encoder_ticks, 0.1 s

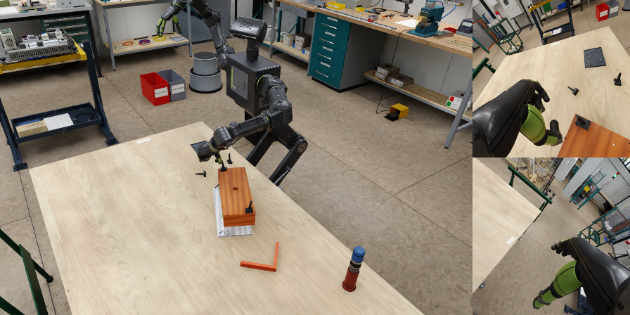R joints 23 124 23 98 123 -90 19, 308 -382 521, 0 0 -100, 100 0 0, 96, tips 15 -12 123, 21 106 124, 4 106 125, -13 107 122, -28 104 102. L joints 102 61 -109 64 137 -81 -64, 488 382 181, -22 -9 -97, -42 91 1, 25, tips 16 -19 106, 16 -74 108, 6 -43 74, -9 -40 66, -21 -40 60. Torso joints 361. Base. Camera 1130 1549 1103, -46 -69 -56, -84 54 2
2306,3460,2307,3162,3452,1020,2266,96,15,-12,123,21,106,124,4,106,125,-13,107,122,-28,104,102,3213,2744,809,2776,3609,1130,1324,25,16,-19,106,16,-74,108,6,-43,74,-9,-40,66,-21,-40,60,361,0,0,2048

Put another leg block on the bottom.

2307,3458,2306,3165,3450,1021,2267,96,15,-12,123,21,106,124,4,106,125,-13,107,122,-28,104,102,3249,2799,768,2888,3582,1275,1478,25,16,-19,106,16,-74,108,6,-43,75,-10,-40,66,-21,-40,60,363,0,0,2048
